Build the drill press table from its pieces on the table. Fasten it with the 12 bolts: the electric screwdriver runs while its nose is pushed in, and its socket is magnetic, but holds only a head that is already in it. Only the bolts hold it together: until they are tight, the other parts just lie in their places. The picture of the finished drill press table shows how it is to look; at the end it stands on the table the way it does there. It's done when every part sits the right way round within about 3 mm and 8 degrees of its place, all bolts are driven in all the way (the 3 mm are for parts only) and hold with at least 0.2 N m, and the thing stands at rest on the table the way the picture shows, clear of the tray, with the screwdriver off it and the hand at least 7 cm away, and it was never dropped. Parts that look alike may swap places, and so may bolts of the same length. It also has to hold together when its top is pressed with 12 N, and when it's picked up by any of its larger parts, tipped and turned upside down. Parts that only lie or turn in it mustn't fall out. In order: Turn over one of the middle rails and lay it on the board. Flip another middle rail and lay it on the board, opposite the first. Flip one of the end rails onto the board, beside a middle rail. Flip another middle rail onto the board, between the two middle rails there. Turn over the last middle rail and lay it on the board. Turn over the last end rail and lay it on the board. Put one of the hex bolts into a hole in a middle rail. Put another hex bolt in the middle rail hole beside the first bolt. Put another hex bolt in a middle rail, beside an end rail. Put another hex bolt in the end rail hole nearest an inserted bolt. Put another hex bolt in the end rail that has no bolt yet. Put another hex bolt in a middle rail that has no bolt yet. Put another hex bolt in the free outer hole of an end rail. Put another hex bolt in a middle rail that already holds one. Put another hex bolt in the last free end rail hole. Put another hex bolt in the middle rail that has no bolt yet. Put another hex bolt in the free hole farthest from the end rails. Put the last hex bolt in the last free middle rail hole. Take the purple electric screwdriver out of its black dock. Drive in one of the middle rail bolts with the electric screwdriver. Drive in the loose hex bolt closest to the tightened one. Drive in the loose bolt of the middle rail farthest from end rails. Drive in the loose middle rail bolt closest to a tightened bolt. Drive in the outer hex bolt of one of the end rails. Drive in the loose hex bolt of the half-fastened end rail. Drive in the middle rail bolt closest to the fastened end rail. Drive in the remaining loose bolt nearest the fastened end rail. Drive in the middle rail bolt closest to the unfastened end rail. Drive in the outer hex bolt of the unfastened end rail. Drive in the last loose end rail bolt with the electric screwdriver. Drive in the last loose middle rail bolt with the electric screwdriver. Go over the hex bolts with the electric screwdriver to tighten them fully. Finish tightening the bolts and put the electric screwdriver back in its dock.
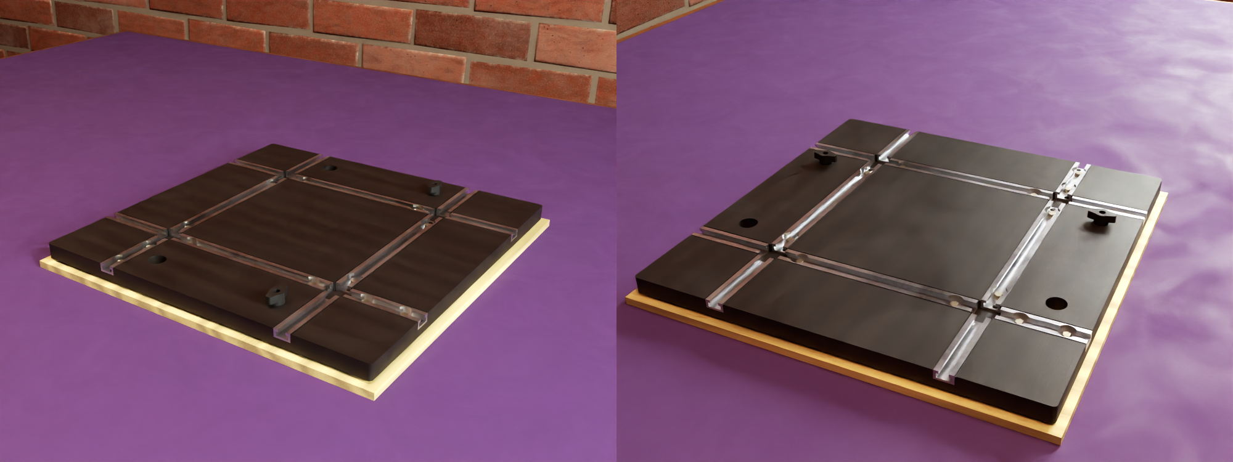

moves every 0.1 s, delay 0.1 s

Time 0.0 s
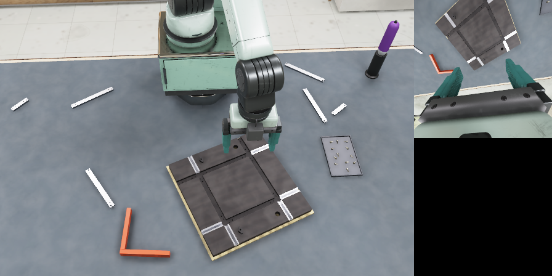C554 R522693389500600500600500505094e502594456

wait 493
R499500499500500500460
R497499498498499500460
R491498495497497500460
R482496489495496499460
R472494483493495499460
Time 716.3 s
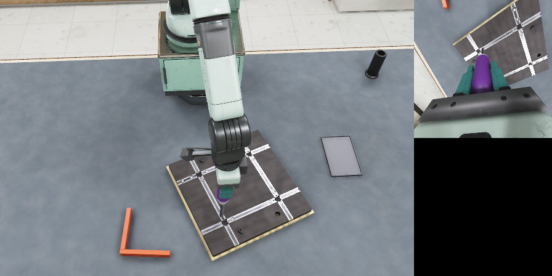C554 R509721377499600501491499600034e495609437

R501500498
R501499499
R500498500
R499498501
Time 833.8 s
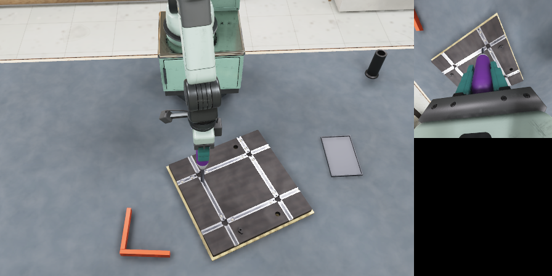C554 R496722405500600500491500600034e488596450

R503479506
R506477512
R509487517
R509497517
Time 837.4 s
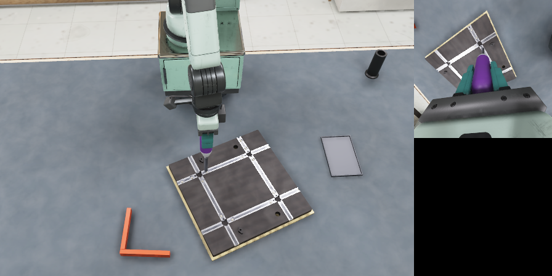C554 R498720413500600500491500600034e489593455

R499500500
R499500501
R498500501
hold
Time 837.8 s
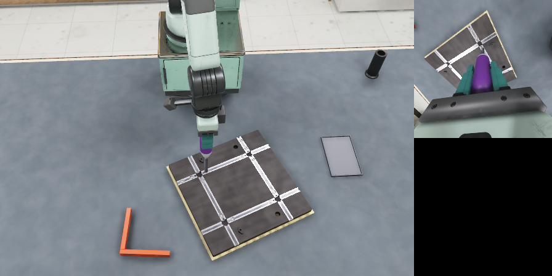C554 R498721413500600500491500600034e489593455

R498500501
hold
R500499500
R502499499
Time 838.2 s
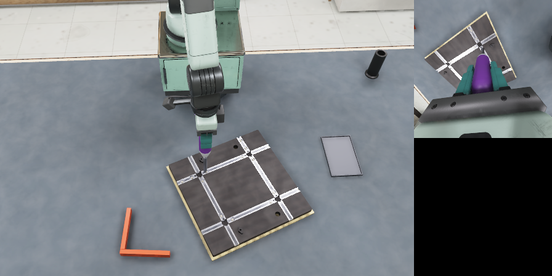C554 R497721413500600500491500600034e488593456

R504499499
R503499499
R502500499
hold
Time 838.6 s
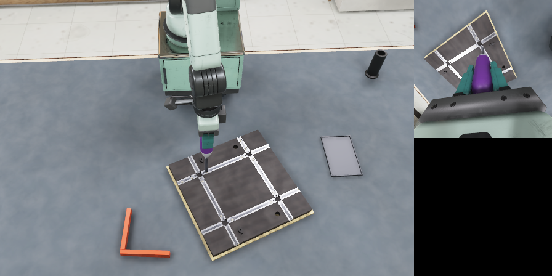C554 R498721413500600500491500600034e489593455

R501501500
R500502500
R500503501
R500504501
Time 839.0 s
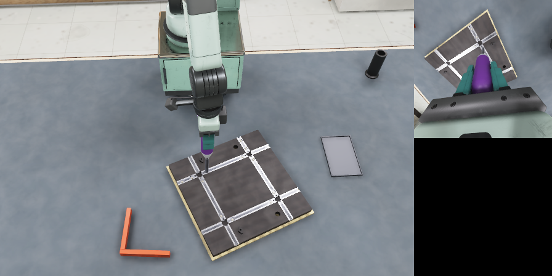C554 R499721413500600500491500600034e489593455

R500505501
R499505501
hold
R499504500
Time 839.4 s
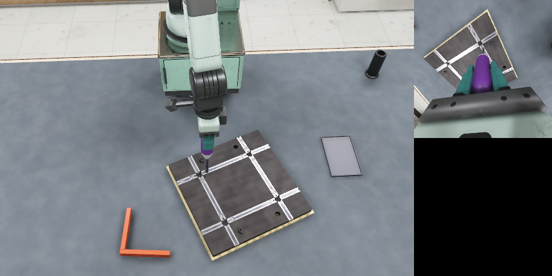C554 R499722413500600500491500600034e489593454

hold
hold
hold
hold
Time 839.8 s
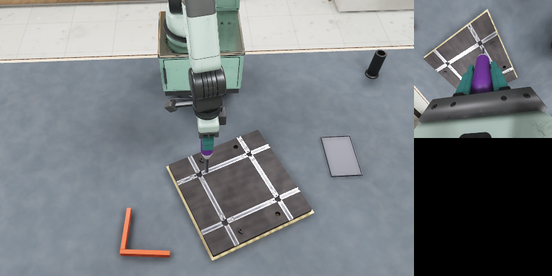C554 R499722412500600500491500600034e489594454

hold
hold
hold
hold
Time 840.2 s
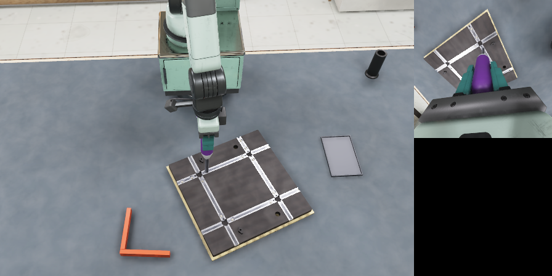C554 R499722412500600500491500600034e489594454

hold
hold
hold
R499503501
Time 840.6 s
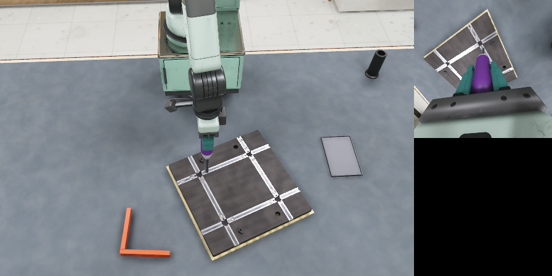C554 R499722412500600500491500600034e489594454

R499501501
R499498500
R499495500
R499494501
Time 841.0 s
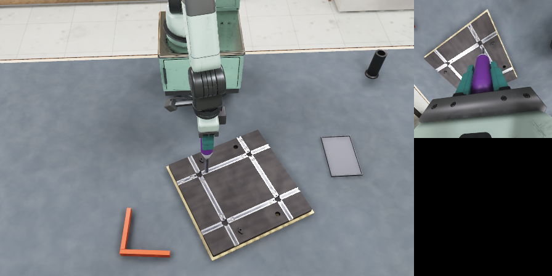C554 R498721412500600500491500600034e489593455

R500491500
R502490500
R505490500
R505492500
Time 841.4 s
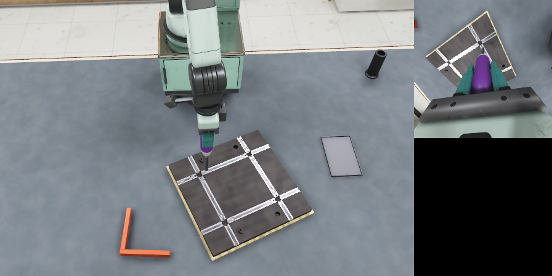C554 R499718413500600500491500600034e489591458

hold
hold
R500499500
hold
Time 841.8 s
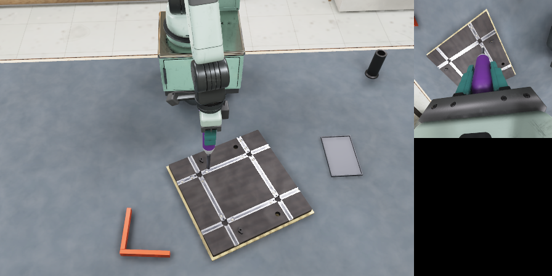C554 R500716413500600500491500600034e489591459

hold
hold
hold
hold
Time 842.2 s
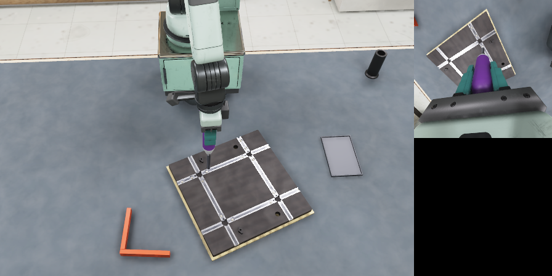C554 R500716413500600500491500600034e489591459

hold
hold
hold
hold
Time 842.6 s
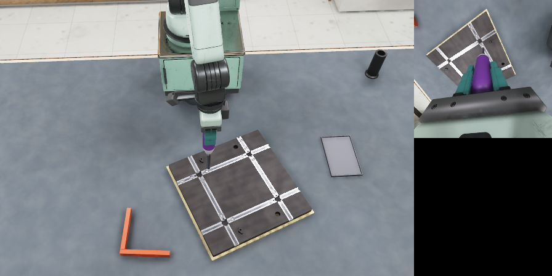C554 R500716413500600500491500600034e489591459

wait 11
R498501500
R496505500
R496506500
R498505500e504503496
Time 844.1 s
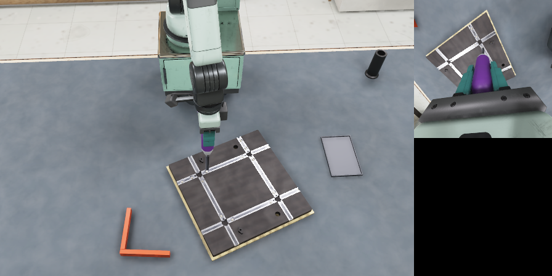C554 R499718413500600500491500600034e489592457

R500504500
R501502500
R500501500
hold
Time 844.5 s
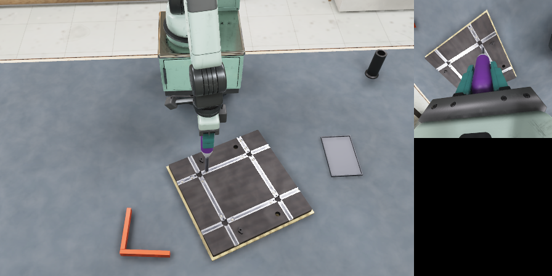C554 R499720413500600500491500600034e490592456

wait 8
R500500500
R500502501
R500502501
R500501500
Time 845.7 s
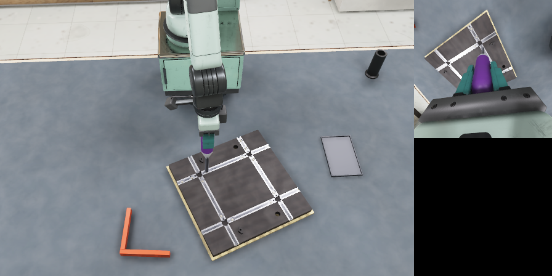C554 R499721413500600500491500600034e490593455

R500501500
R500502500
R500503500
R499504500
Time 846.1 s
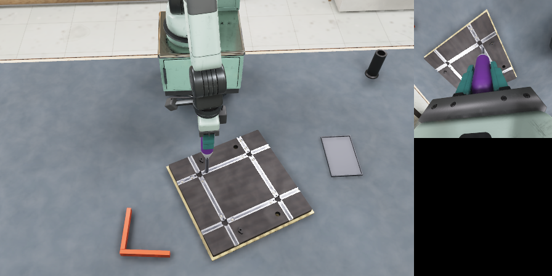C554 R499721413500600500491500600034e490593455

R499505500
R499505500
R499504500
R499504500
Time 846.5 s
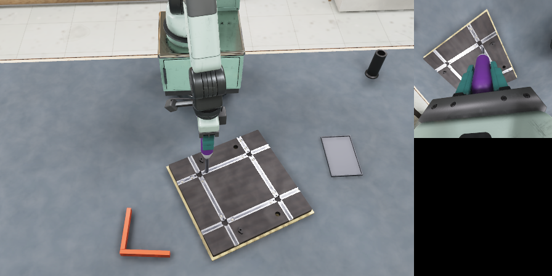C554 R499722413500600500491500600034e490594454

hold
hold
R499505500
hold
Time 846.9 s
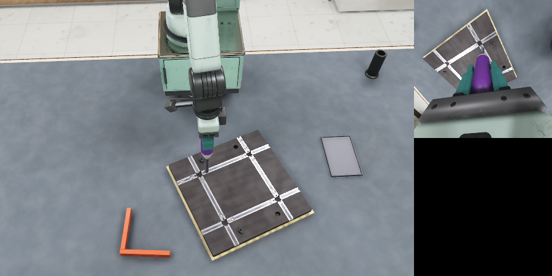C554 R499722413500600500491500600034e490594454

hold
hold
hold
hold
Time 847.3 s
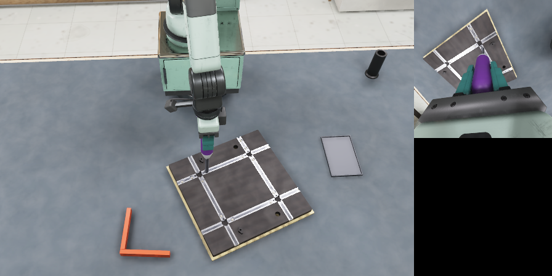C554 R499722413500600501491499600034e490594454

hold
hold
hold
R499503500
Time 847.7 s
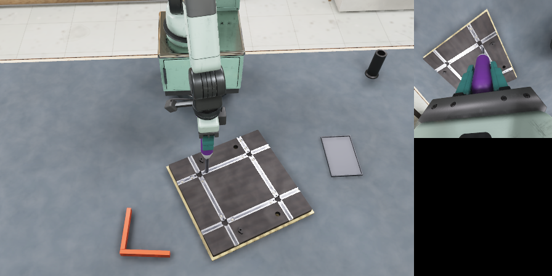C554 R499722413500600501491499600034e490594454

R499500500
R499497500
R499495500
R499494500
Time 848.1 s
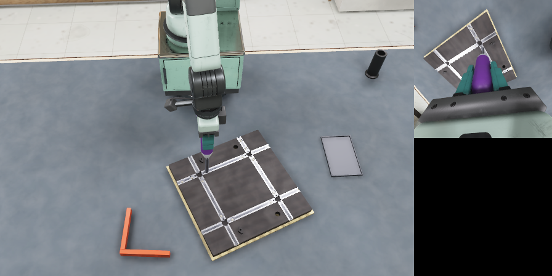C554 R498721413500600500491500600034e490593455

R500491500
R502490500
R505489500
R505492500
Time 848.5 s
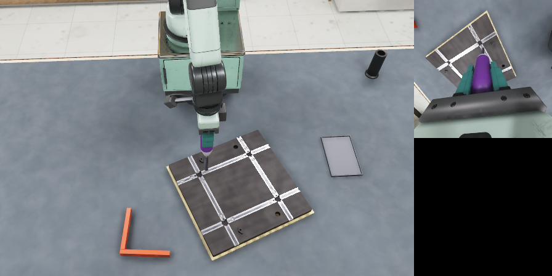C554 R499717413500600500491500600034e490591458

hold
hold
hold
hold
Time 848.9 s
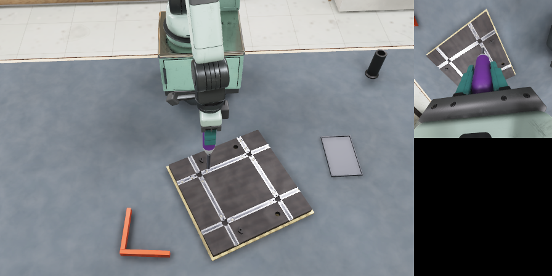C554 R500716413500600500491500600034e490591459

hold
hold
hold
hold
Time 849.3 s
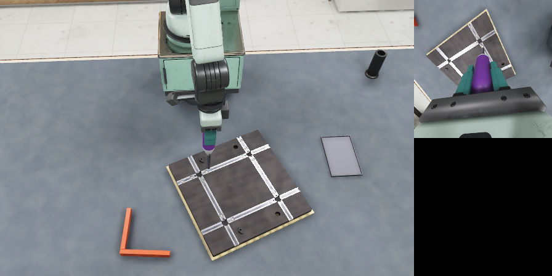C554 R500716413500600500491500600034e490591459

hold
hold
hold
hold
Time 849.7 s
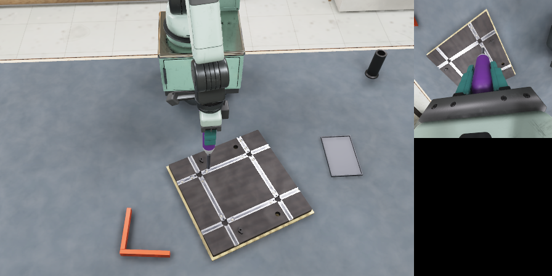C554 R500716413500600500491500600034e490591459

hold
hold
hold
hold
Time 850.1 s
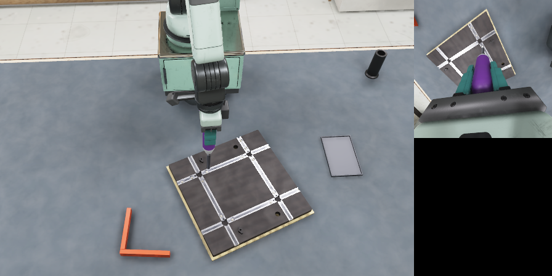C554 R500716413500600500491500600034e490591459

hold
hold
R499500500
R496504500
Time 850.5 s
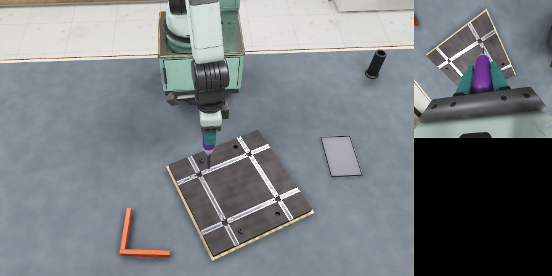C554 R500716413500600500491500600034e490591459

R494507500
R496507500
R498505500
R499504500
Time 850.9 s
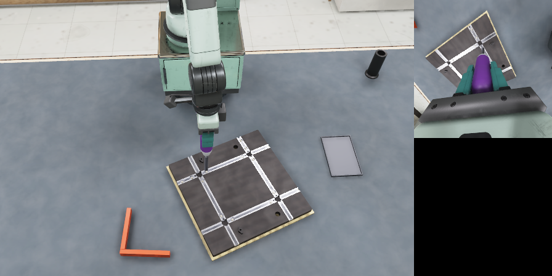C554 R498719413500600500491500600034e489592456

R500503500
R500502500
hold
R499500500
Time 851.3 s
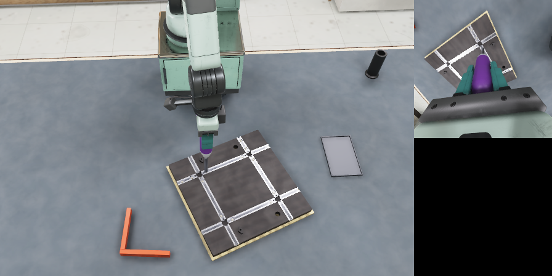C554 R498721413500600500491500600034e489593455

R499500501
R498501501
R498500501
R499499501
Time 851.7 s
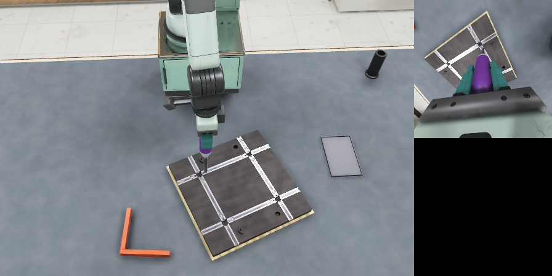C554 R497721413500600500491500600034e489593456

R500498500
R502498499
R503498499
R503499499
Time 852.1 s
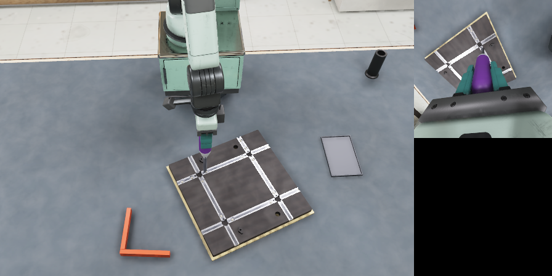C554 R498720413500600500491500600034e490593456

R502500499
R501501499
R500501499
R500502500
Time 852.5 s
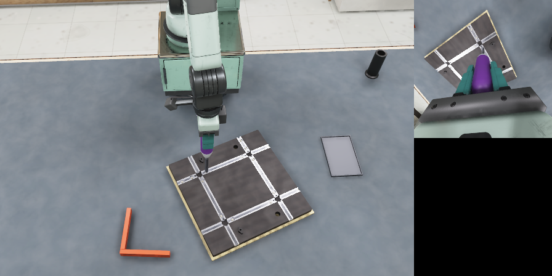C554 R499721413500600500491500600034e490593455

R501504500
R501505500
R500505500
R500505501
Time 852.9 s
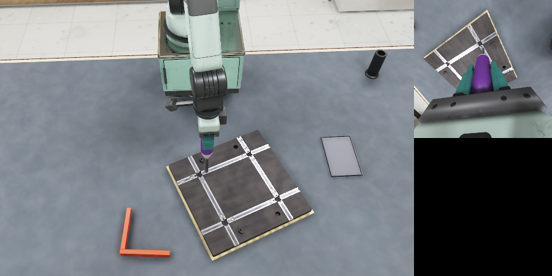C554 R499722413499600500491500600034e490593454

R500504500
hold
hold
hold
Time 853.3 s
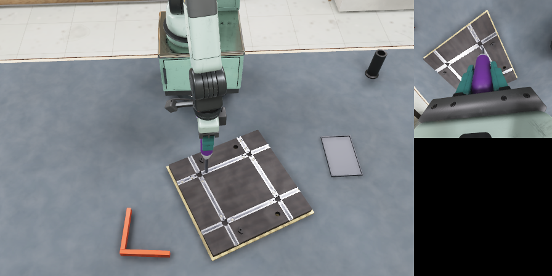C554 R498722413500600500491500600034e490594454

hold
hold
hold
hold
